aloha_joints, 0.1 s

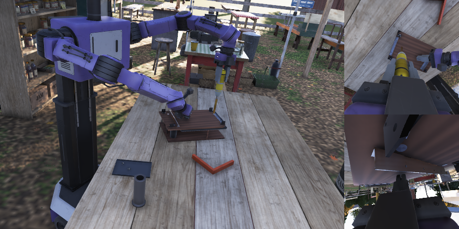R joints 85 0 61 69 -27 -27 124, 489 197 92, -3 75 -67, -100 -3 0, 2. L joints 116 44 62 75 -35 -101 28, 598 293 296, 2 -8 -100, -48 -87 6, 34. Torso joints 770. Base. Camera 1014 -883 685, -44 78 -45, 84 53 10
[2.024, 0.769, 1.091, 1.303, -0.615, -1.762, 0.485, 0.36, 1.490, 0.003, 1.067, 1.203, -0.476, -0.472, 2.158, 0.02, 0.770, 0.000, 0.000, 0.000]

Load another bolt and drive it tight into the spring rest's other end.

[2.065, 0.962, 1.131, 1.589, -0.634, -1.734, 0.583, 0.00, 1.476, -0.002, 1.064, 1.190, -0.479, -0.472, 2.151, 0.00, 0.775, 0.000, 0.000, 0.000]
